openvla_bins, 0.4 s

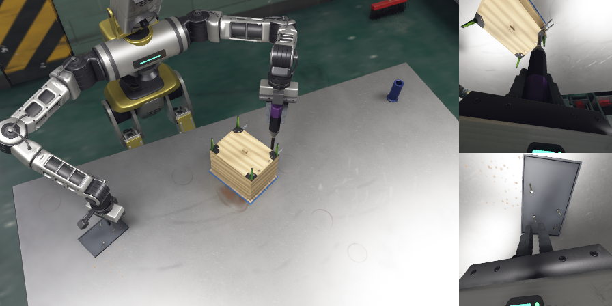R -394 235 1468, 0 57 82, -92 -33 23, 12. L 142 -106 1352, -3 79 61, 99 9 -8, 34. Base. Camera 2148, -1 -57 -82

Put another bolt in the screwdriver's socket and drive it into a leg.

128 129 130 129 128 129 21 128 128 129 128 128 128 55 128 128 128
